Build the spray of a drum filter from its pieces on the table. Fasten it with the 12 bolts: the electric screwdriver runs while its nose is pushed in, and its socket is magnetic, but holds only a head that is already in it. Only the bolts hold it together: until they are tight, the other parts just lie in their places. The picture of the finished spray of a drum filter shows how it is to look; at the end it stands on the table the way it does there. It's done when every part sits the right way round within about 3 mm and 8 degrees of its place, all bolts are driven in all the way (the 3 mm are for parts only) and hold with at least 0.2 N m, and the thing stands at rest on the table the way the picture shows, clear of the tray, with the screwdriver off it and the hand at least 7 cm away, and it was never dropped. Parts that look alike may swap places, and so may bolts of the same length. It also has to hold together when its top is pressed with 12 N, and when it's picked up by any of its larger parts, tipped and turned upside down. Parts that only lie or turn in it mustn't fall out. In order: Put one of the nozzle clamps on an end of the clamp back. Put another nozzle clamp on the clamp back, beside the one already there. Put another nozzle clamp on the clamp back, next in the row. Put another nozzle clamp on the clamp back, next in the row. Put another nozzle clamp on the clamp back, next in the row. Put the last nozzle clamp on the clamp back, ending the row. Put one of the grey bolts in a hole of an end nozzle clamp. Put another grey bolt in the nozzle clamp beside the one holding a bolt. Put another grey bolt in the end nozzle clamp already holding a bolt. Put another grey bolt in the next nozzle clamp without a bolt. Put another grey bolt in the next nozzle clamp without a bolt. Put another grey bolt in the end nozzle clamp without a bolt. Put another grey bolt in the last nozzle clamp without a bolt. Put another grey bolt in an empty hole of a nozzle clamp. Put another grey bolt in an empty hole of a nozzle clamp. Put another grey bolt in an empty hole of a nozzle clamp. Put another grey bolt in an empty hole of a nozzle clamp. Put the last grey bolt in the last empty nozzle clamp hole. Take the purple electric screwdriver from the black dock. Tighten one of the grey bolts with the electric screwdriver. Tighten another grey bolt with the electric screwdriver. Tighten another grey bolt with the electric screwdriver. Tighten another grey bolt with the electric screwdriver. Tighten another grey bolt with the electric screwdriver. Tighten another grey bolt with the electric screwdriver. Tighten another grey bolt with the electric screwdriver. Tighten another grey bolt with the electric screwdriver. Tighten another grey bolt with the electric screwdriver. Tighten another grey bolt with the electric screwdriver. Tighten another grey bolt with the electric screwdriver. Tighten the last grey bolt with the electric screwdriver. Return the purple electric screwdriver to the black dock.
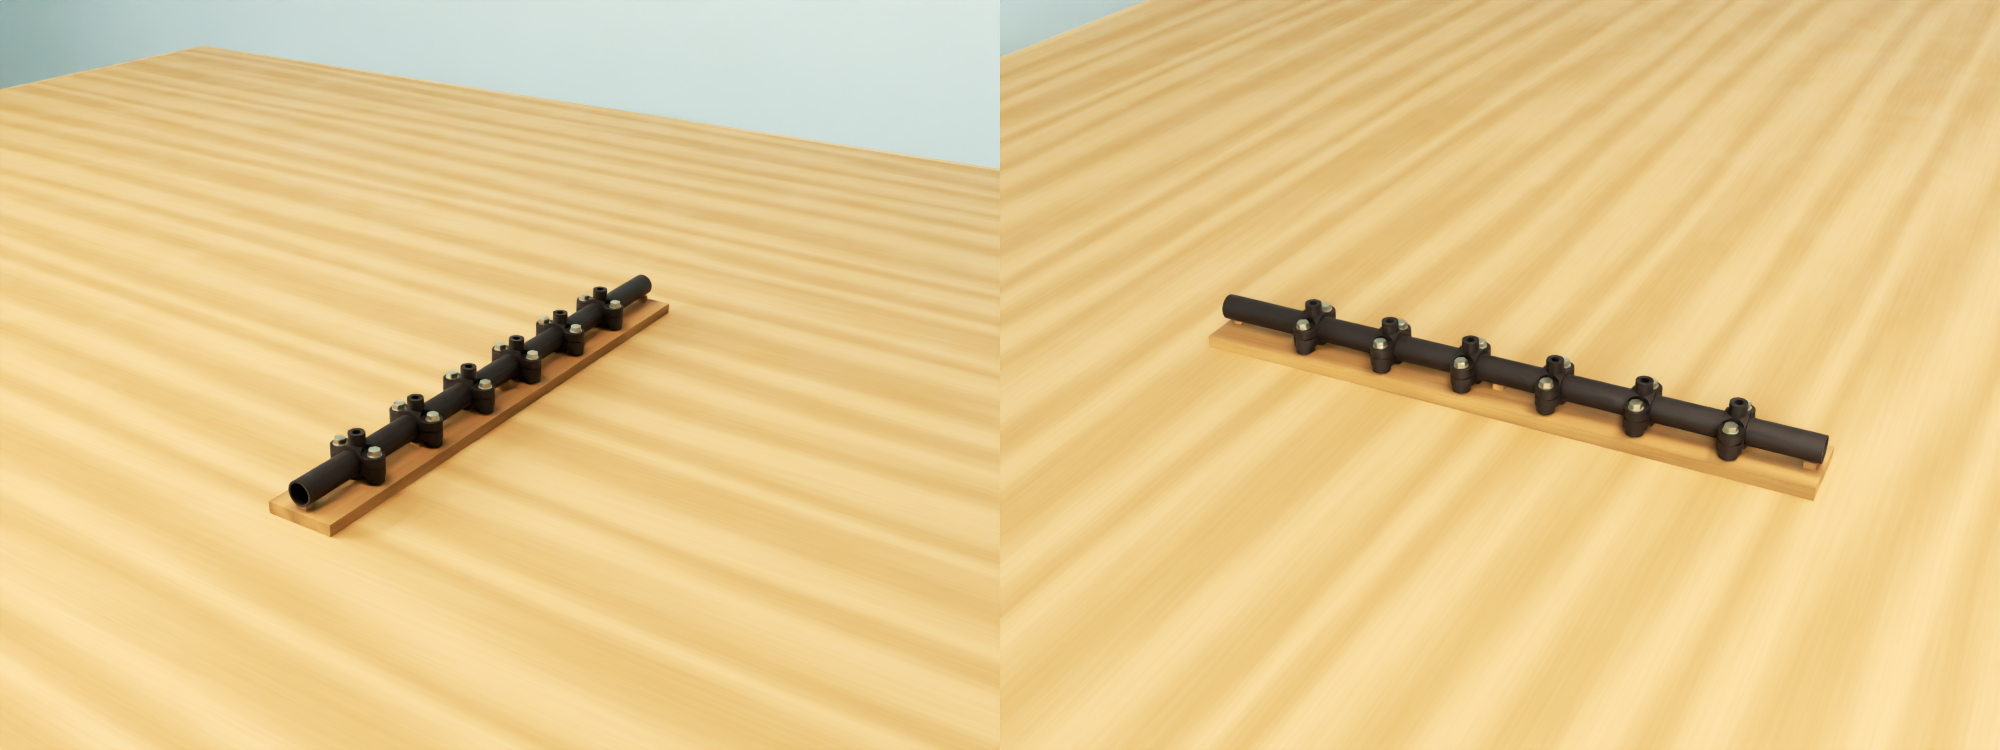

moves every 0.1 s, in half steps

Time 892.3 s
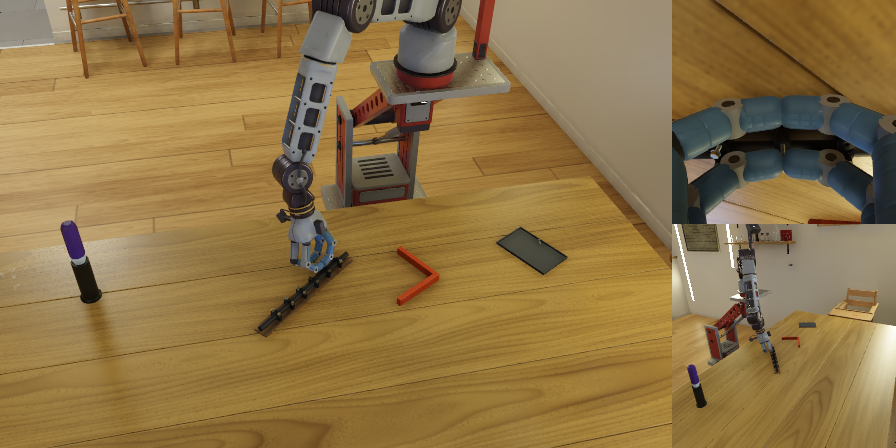C540 R491774542521596483561500579000t518494629i518504629m482506630r482492630e506632593

hold
hold
hold
R498502498
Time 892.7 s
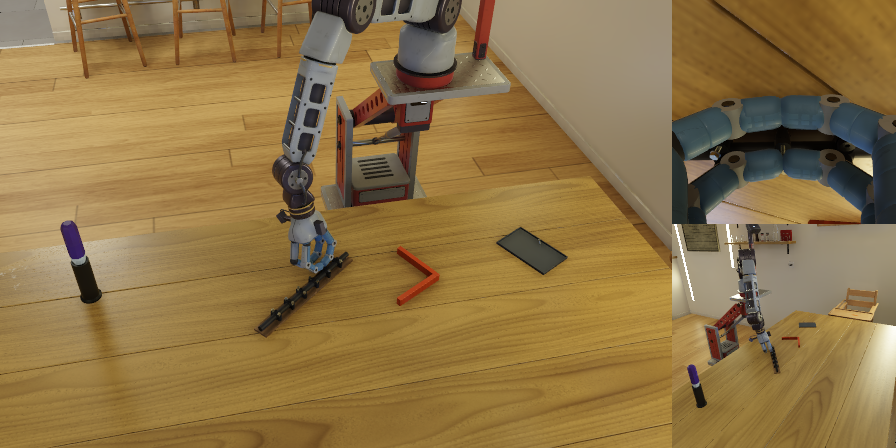C540 R491774542521596483561500579000t518494629i518504629m482506630r482492630e506632592

hold
hold
hold
hold
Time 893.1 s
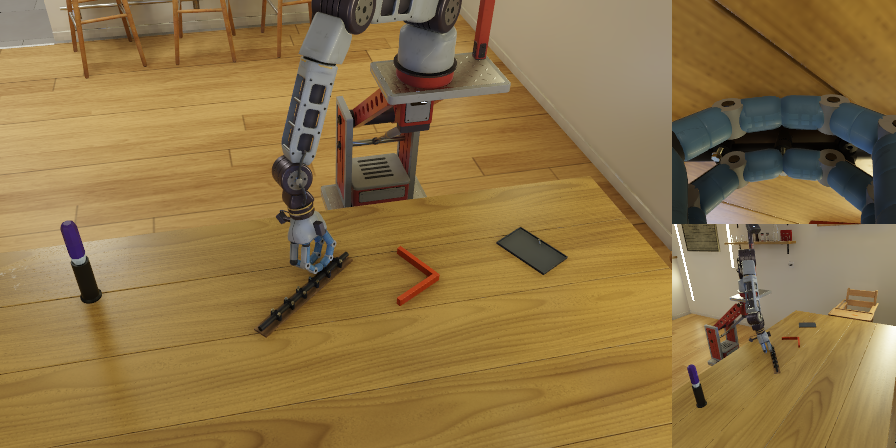C540 R491774542521596483561500579000t518494629i518504629m482506630r482492630e506632592

hold
hold
hold
hold
